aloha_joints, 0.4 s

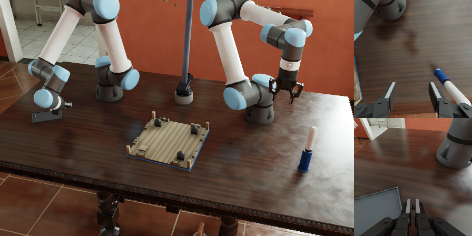R joints -26 14 121 90 120 -26, 344 -541 82, -76 -19 -63, -23 97 -1, 5. L joints -46 -35 124 89 90 -51, 329 504 276, 0 0 -100, 9 100 0, 56. Camera 1724 401 1075, -80 -20 -56, -25 97 1
[-0.801, -0.607, 2.166, 1.560, 1.569, -0.889, 0.65, -0.448, 0.242, 2.104, 1.577, 2.090, -0.462, 0.06]

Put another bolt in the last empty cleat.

[-0.803, -0.608, 2.166, 1.559, 1.568, -0.891, 0.65, -0.347, -0.036, 2.236, 1.606, 1.881, -0.419, 0.00]
